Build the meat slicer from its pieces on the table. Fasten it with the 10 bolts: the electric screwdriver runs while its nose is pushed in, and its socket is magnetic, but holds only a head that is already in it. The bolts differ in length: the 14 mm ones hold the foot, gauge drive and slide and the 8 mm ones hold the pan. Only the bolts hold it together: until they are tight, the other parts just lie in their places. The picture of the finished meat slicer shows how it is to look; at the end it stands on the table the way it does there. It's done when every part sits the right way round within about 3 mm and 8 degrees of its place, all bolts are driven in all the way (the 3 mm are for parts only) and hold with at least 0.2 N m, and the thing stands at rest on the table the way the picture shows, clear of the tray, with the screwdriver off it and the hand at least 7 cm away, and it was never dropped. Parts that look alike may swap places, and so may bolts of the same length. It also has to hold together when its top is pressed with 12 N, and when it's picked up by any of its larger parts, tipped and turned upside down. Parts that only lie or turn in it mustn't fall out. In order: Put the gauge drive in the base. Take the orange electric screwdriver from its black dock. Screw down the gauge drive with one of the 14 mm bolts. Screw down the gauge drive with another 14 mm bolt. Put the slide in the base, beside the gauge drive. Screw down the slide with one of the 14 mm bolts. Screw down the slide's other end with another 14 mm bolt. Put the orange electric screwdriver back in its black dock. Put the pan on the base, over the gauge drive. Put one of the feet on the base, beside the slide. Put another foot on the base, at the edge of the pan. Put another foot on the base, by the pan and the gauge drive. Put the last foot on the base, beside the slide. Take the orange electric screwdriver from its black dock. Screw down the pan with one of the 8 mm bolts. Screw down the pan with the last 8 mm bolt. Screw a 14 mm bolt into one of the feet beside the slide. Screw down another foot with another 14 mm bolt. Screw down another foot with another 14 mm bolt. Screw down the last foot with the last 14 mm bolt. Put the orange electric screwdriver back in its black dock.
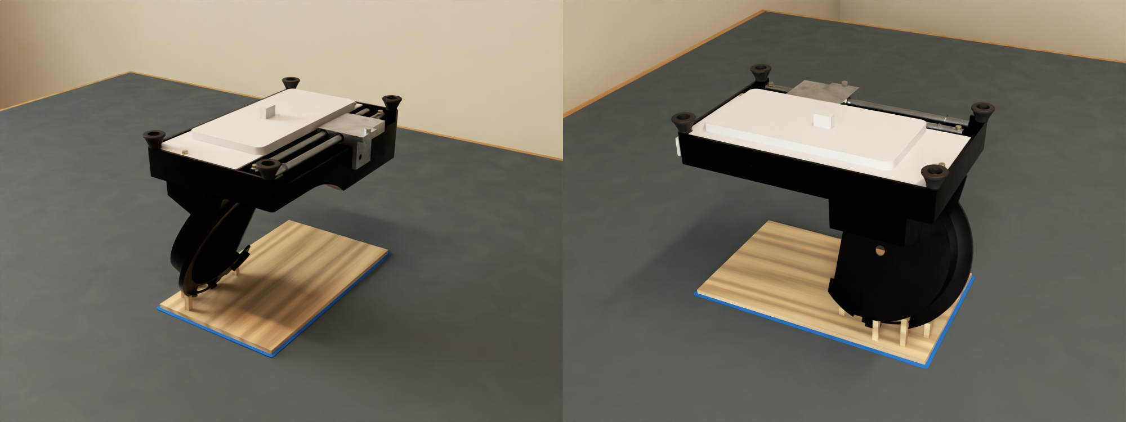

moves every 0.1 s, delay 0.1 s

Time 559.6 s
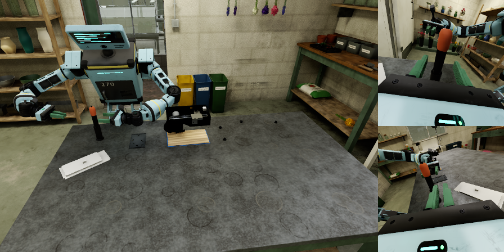C532 R319657524599516493493500400012e228650596 L364667537400499505505500600062e471654589

hold
hold
hold
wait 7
L501499500500500499500
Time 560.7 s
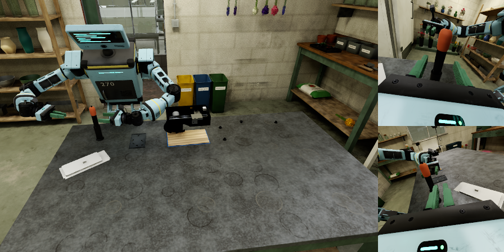C532 R319657524599516493493500400012e228650596 L364667537400500505505500600062e471651588

L502495499501499498500
L505489498503498496500e508482498
L510481497505498492500
L515473496506497490500
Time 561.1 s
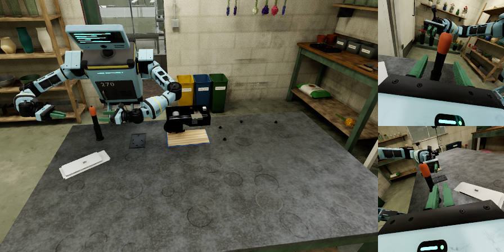C532 R319657524599516493493500400012e228650596 L366662536400507503503496600062e474643588

L518467495507496488500
L520465494508495486500
L522463493508494486500
L523465493508494486500e507445510
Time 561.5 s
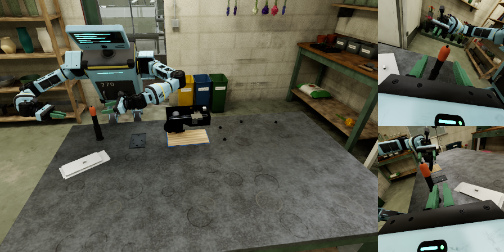C532 R319657524599516493493500400012e228650596 L373649534403523498495486599062e479627589

L525468492508493486500
L528475491508493487500
L535485490508492487500
L541493489507492487500
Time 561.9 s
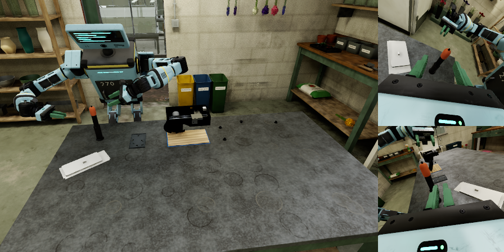C532 R319657525599516493493500400012e229649596 L385636530410543492481477595062e482606594

L546498488507492486500e502476513
L548502487507491486500
L548503486507490487500e503491509
L548503486506490487500e504500506
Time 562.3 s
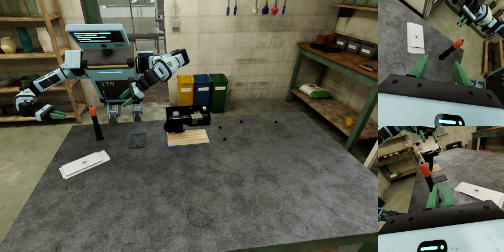C532 R319657524599516493493500400012e229649596 L406636525422561486463473589062e483596600

L548502487506490487500e503501504
L547501488506490487500e502500503
L547501488505489487500
L547502488505489487500e499498500
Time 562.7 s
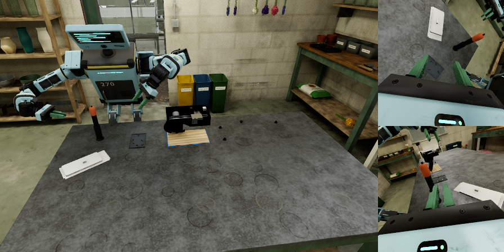C532 R319657524599516493493500400012e228650596 L427636519438576481444474579062e485596602

L548502487504489487500
L547502486504489488500
L543501488503489489500
L536501490502491490500e498503495
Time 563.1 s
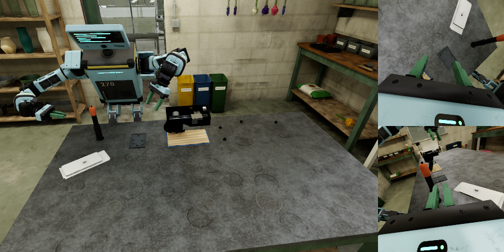C532 R319657524599516493493500400012e228650596 L448637513457587478427481566062e484595602

L524501494501494493500
L514502496501496496500
L506501498
hold
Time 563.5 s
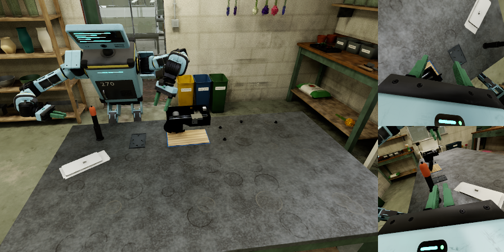C532 R319657524599516493493500400012e229649596 L458638511467591476420487559062e483595600

hold
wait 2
B502500500
B511500500
B525500500
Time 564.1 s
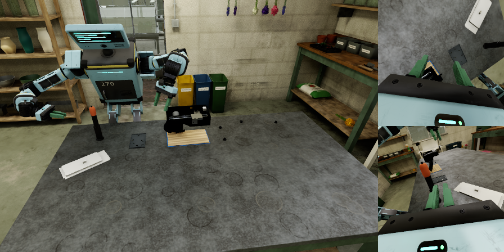C532 R319657524599516493493500400012e229649596 L458637510467591476420487559062e483595600

B540501500
B549501500
B549501500
B542500500
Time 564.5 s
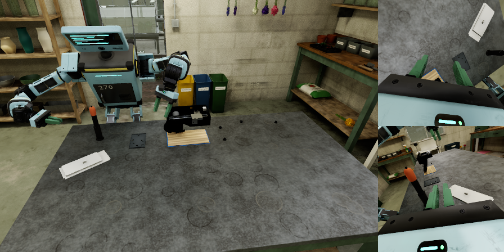C532 R321657505599516493493501400012e230649581 L460638492467591476420487559062e485595585

B529500500
B513500500
hold
hold
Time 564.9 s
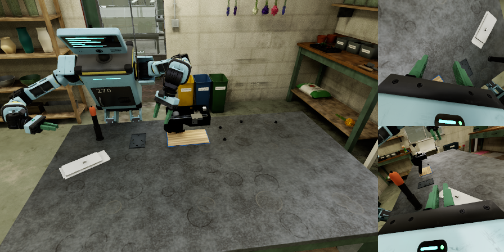C532 R322658494599516493493501400012e232649567 L461638480467591476420487559062e486595571

hold
hold
hold
hold
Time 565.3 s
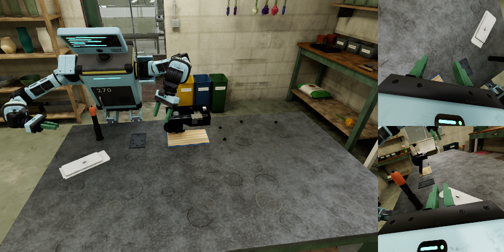C532 R322657496599516493493500400012e232649568 L461638482467591476420487559062e486595572

hold
hold
hold
hold
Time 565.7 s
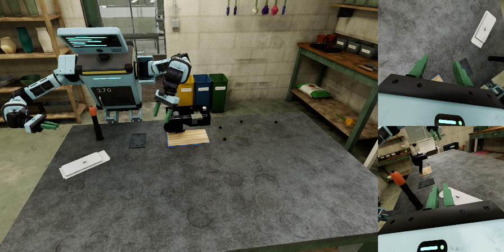C532 R322657496599516493493500400012e232649567 L461638482467591476420487559062e486595571

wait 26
R500500500501500500505
R502502499504501502500
R504505498508502504508
R507509496513503507500
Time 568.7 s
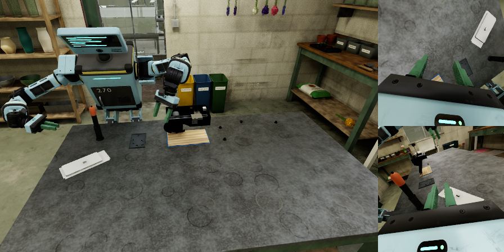C532 R323658495598518493492505400023e232649567 L461638482467591476420487559062e486595571

R510512495519505511500
R512514494524508513500
R514516494526510514500
R514518493527511515500
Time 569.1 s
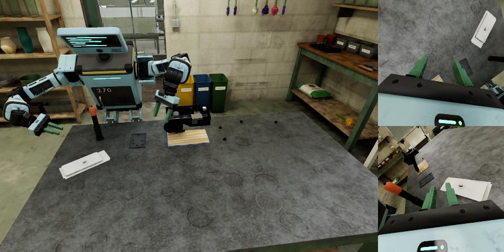C532 R327664493593536493480533408024e234645562 L461638482467591476420487559062e486595571

R513518492527513515500
R513517492525515515500
R513516493524516515500
R513516494523517516500
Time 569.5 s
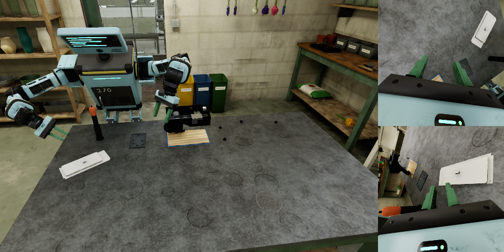C532 R333671489581558493453558433024e239640554 L461638482467591476420487559062e486595571

R513516493522519516500e520483478
R513516493521520515500
R513516494519521515500
R512516495518523516500
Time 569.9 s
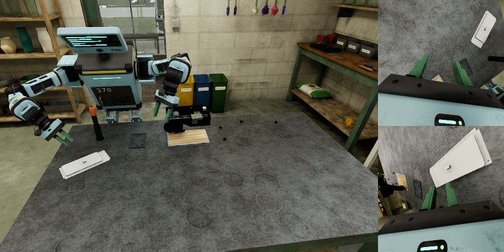C532 R339679486564577495425560471024e247633544 L461638482467591476420487559062e486595571

R512515494517524516500
R511515493515525516500
R511515493513525516500
R511515493511526516500e535487483
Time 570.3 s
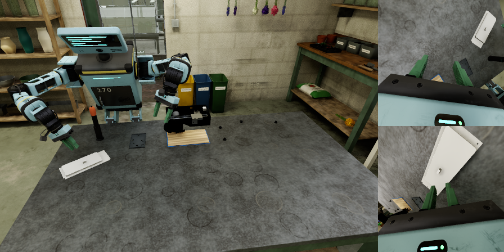C532 R344686483542591496410542515024e260628535 L461638482467591476420487559062e486595571

R512515494510527516500
R513513493508528516500
R513512493506527516500
R511511494504524514500
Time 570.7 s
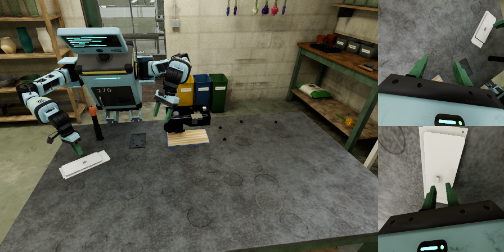C532 R349692480518598498418516556024e277624528 L461638482467591476420487559062e486595571

R509509495503521512500
R506506496502515508500
R504504498501509505500
hold
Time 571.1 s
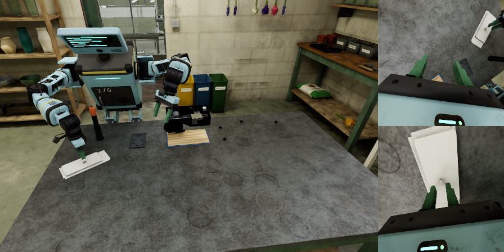C532 R353695478502600500436501577024e292624525 L461638482467591476420487559062e486595571

R501501500500501501500
hold
hold
hold
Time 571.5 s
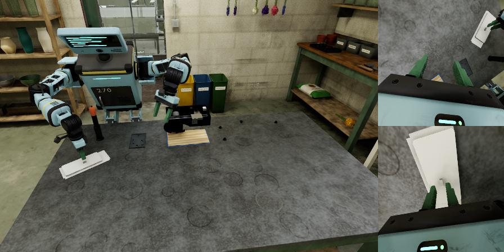C532 R353696478500600500437500578024e294624525 L461638482467591476420487559062e486595571

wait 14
R500501500
R500504500
R499508501
R499512501
R500514500
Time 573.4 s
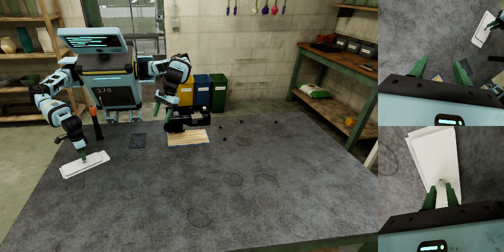C532 R353698479500600500437500578024e294626525 L461638482467591476420487559062e486595571

R500513500
R500512500
R500508500
R500504500
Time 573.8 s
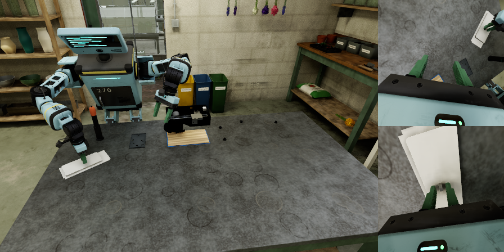C532 R353703479500600500437500578024e295628525 L461638482467591476420487559062e486595571

R500502500
hold
hold
hold
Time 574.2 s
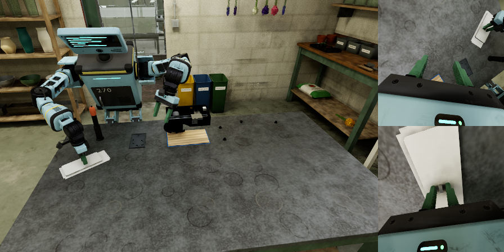C532 R353705479500600500437500578024e295629525 L461638482467591476420487559062e486595571

hold
R500500500500500500476
hold
hold
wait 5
